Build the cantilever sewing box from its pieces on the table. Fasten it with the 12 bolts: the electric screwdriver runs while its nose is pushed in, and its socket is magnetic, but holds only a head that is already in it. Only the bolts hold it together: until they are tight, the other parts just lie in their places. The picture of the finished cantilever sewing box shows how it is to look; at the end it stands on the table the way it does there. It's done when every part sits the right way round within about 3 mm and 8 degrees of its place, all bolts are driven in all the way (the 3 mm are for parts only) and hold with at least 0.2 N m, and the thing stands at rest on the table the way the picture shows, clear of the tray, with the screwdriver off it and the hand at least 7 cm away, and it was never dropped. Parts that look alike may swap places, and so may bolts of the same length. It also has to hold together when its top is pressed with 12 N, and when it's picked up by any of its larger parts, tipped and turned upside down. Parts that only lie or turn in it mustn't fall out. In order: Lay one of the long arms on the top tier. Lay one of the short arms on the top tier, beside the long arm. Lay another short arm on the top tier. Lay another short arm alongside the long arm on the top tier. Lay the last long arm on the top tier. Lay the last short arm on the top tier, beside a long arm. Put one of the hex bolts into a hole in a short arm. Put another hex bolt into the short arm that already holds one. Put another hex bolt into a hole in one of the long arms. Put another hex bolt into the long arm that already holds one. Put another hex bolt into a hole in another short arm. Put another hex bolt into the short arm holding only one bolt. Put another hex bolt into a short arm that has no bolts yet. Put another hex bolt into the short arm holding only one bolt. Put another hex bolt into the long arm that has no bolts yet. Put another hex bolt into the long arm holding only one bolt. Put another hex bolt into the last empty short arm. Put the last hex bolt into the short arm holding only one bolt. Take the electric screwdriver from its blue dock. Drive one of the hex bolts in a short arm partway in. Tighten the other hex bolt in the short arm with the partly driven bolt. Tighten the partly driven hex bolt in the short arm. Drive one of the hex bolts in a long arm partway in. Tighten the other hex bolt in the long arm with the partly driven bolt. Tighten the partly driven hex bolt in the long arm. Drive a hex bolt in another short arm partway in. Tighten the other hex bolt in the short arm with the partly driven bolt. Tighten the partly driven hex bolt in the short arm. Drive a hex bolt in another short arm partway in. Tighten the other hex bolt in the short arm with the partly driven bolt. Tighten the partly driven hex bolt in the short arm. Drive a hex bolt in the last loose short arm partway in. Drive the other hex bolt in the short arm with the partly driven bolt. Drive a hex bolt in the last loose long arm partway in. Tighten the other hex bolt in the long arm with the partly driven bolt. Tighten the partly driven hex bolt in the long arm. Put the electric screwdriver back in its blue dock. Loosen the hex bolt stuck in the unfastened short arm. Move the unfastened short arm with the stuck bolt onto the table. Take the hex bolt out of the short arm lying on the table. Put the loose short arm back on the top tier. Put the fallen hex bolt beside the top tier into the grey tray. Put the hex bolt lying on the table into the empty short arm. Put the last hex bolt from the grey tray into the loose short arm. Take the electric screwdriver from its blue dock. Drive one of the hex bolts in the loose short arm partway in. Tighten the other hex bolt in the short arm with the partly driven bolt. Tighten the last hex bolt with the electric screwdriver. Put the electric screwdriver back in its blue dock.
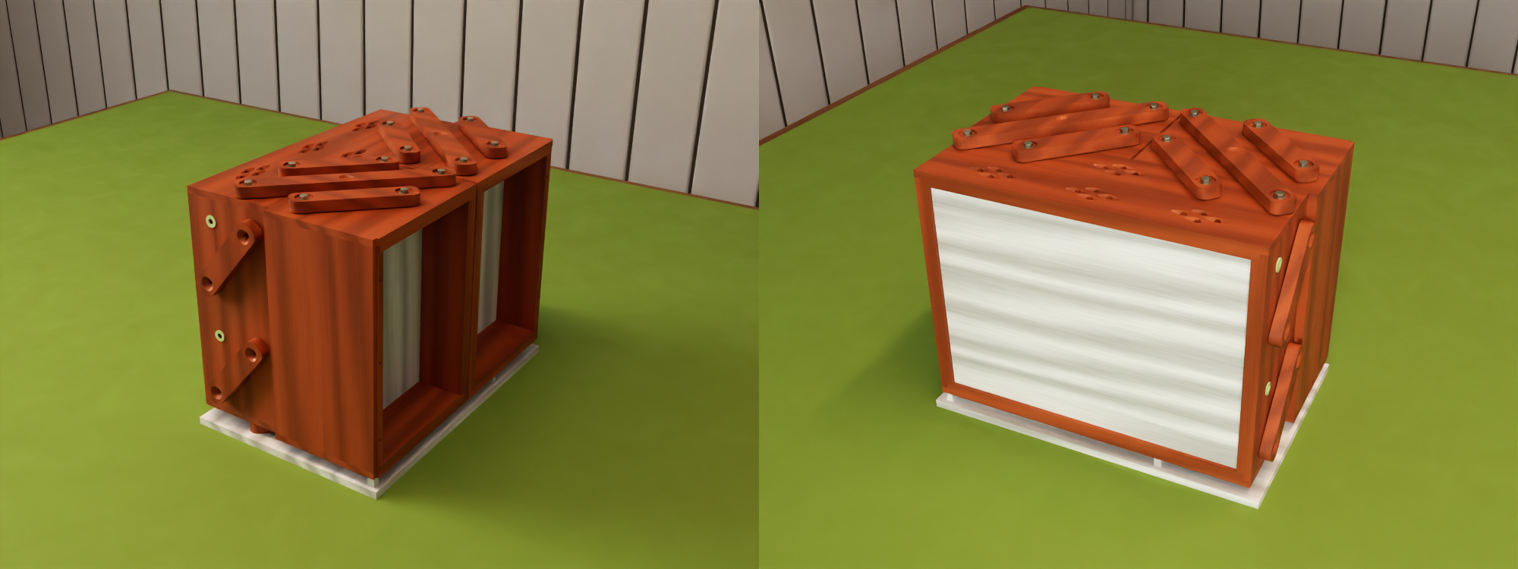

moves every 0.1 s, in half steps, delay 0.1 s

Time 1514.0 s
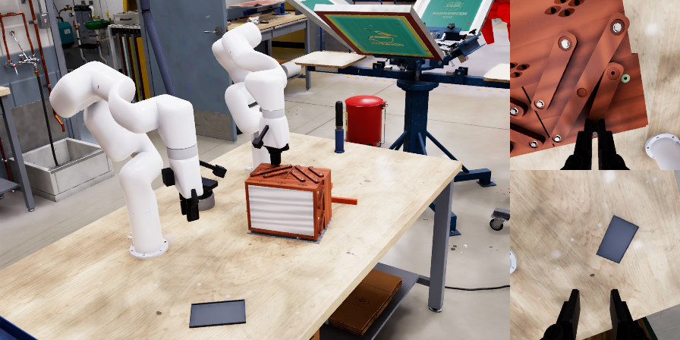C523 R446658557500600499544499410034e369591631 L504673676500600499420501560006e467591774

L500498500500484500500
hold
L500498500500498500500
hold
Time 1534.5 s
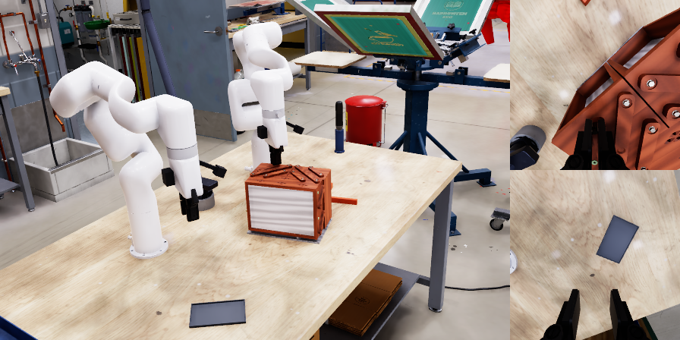C523 R446658557500600499544499410034e369591631 L504673675500600501540501409006e487588778

hold
hold
hold
hold
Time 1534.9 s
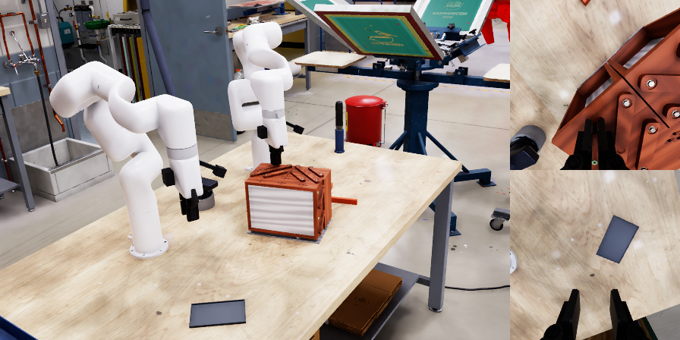C523 R446658557500600499544499410034e369591631 L504673675500600501540501409006e487588778

L500500498500494500500
L500500498500488500500
L500500498498484500500
L500500498498484500500
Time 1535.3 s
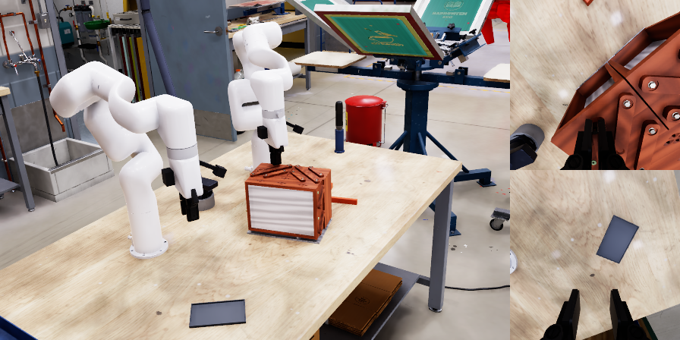C523 R446658557500600499544499410034e369591631 L504673675500600502544502410006e487588778

L500500498498486500500
L500500498500486500500
L500500498500484500500
L500500498500484500500
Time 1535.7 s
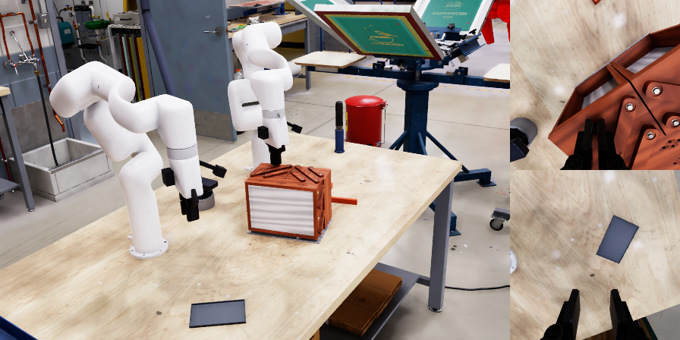C523 R446658557500600499544499410034e369591631 L504673675499600501553501415006e487588778

L500500500498486500500
L500500500498486500500
L500500500500484500500
L500500498500484500500
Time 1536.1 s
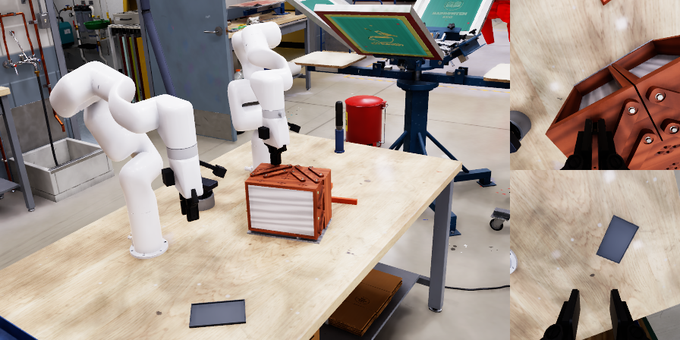C523 R446658557500600499544499410034e369591631 L504673675499600500561501421006e486588778

L500500498500484500500
L500500500500484500500
L500500500500486500500
L500500500500504500500
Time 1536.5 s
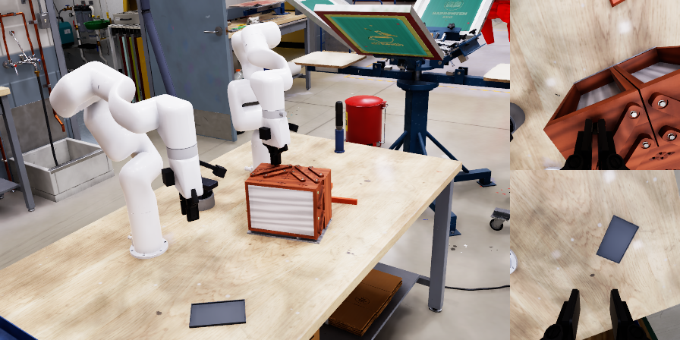C523 R446658557500600499544499410034e369591631 L504673675499600501570501428006e486588778

hold
hold
hold
hold
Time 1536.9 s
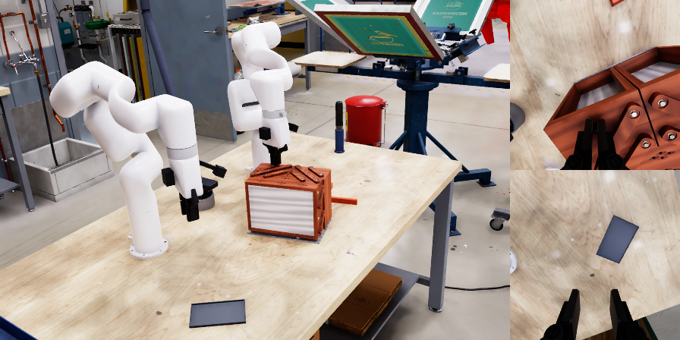C523 R446658557500600499544499410034e369591631 L504673675499600501569501427006e486588778

hold
hold
hold
hold
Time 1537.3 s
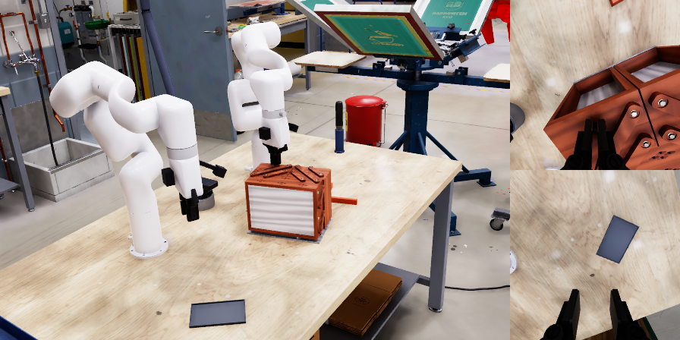C523 R446658557500600499544499410034e369591631 L504673675499600501569501427006e486588778

hold
hold
hold
hold
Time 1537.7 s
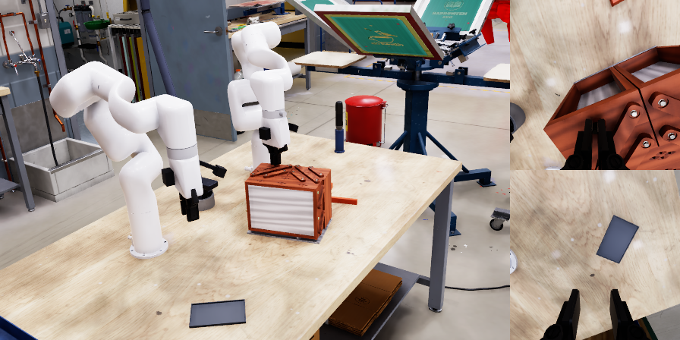C523 R446658557500600499544499410034e369591631 L504673675499600501569501427006e486588778

hold
hold
hold
hold
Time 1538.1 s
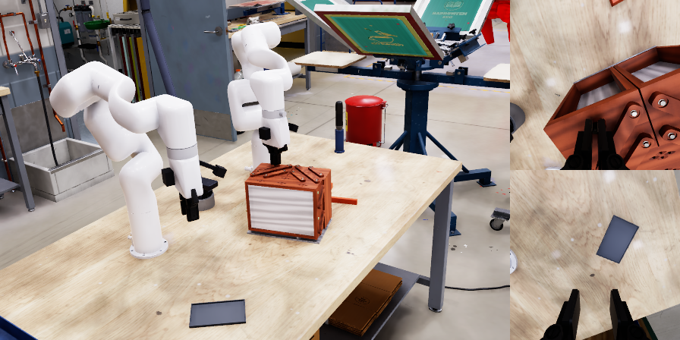C523 R446658557500600499544499410034e369591631 L504673675499600501569501427006e486588778

hold
hold
hold
hold
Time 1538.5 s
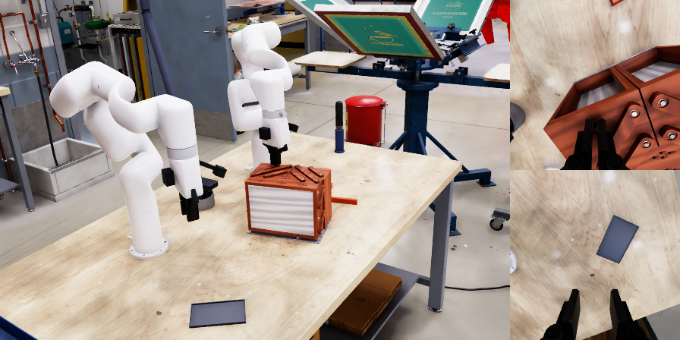C523 R446658557500600499544499410034e369591631 L504673675499600501569501427006e486588778

hold
hold
hold
hold
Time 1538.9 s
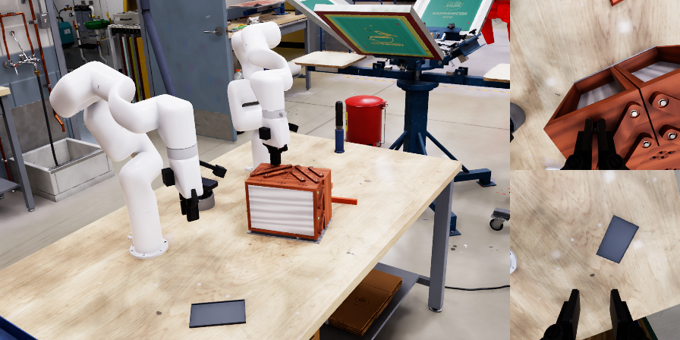C523 R446658557500600499544499410034e369591631 L504673675499600501569501427006e486588778

hold
hold
hold
hold
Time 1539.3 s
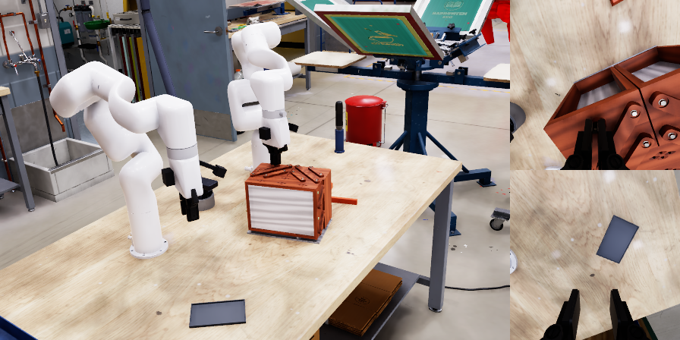C523 R446658557500600499544499410034e369591631 L504673675499600501569501427006e486588778

hold
hold
hold
hold
hold
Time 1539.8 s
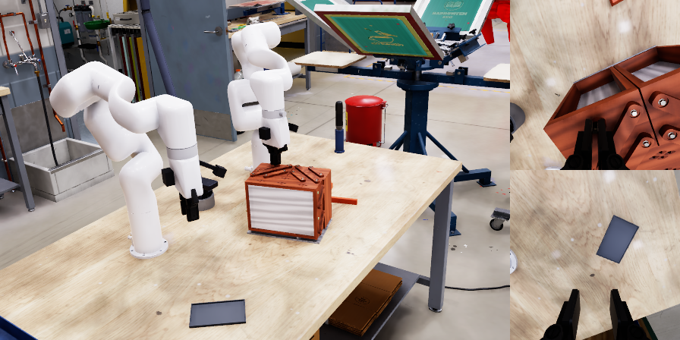C523 R446658557500600499544499410034e369591631 L504673675499600501569501427006e486588778

hold
hold
hold
hold
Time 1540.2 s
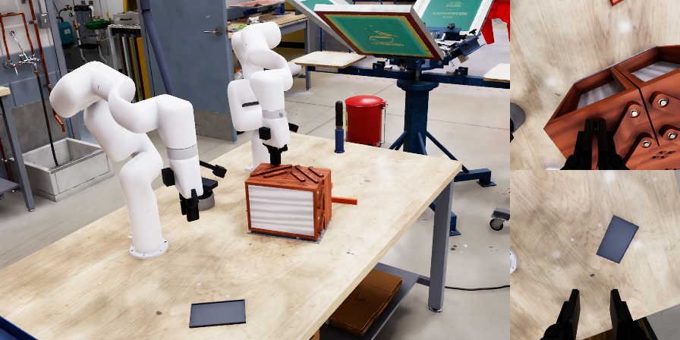C523 R446658557500600499544499410034e369591631 L504673675499600501569501427006e486588778

hold
hold
hold
hold
hold
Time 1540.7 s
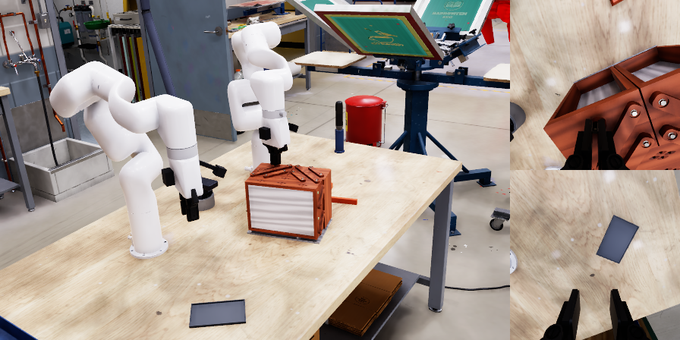C523 R446658557500600499544499410034e369591631 L504673675499600501569501427006e486588778

hold
hold
hold
hold
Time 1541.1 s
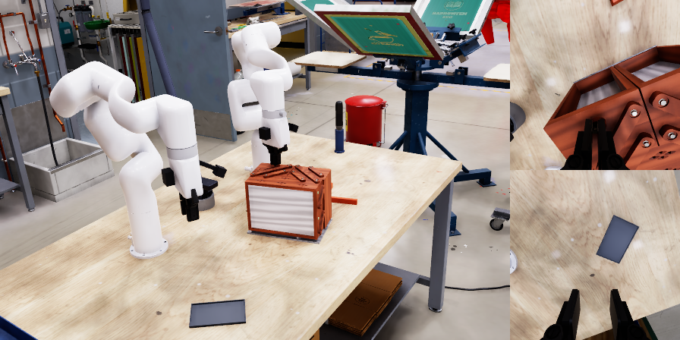C523 R446658557500600499544499410034e369591631 L504673675499600501569501427006e486588778

hold
hold
hold
hold
hold
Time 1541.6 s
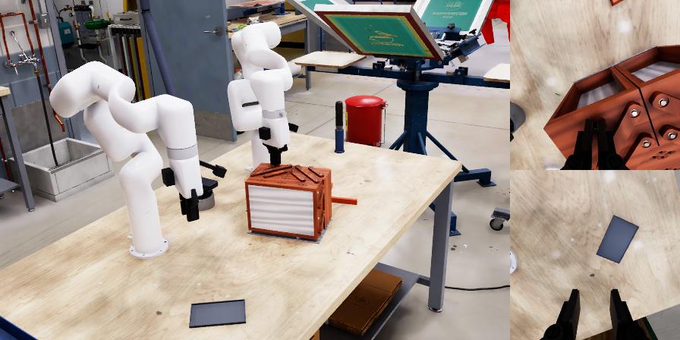C523 R446658557500600499544499410034e369591631 L504673675499600501569501427006e486588778

hold
hold
hold
hold
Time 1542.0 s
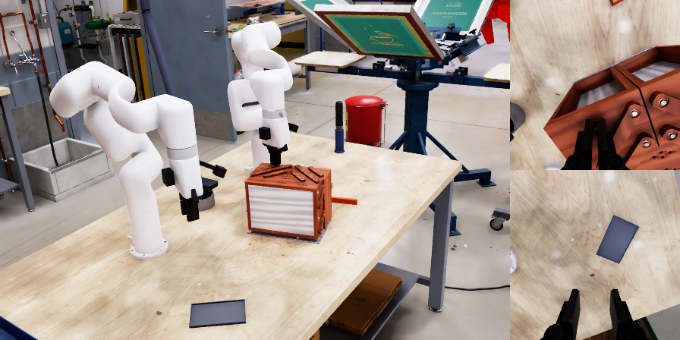C523 R446658557500600499544499410034e369591631 L504673675499600501569501427006e486588778

hold
hold
L502500502500500500514
L502500502500498500509
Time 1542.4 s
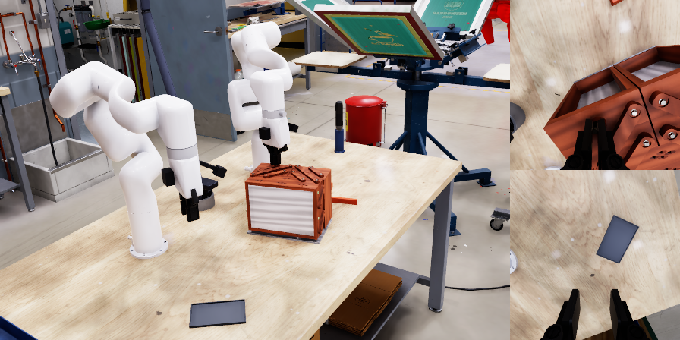C523 R446658557500600499544499410034e369591631 L504673675499600501569501427006e486588778

hold
hold
hold
hold
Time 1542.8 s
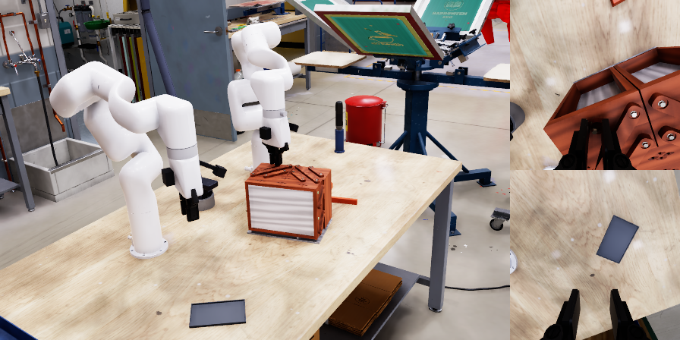C523 R446658557500600499544499410034e369591631 L505673675499600500569501428015e486588778

hold
hold
hold
hold
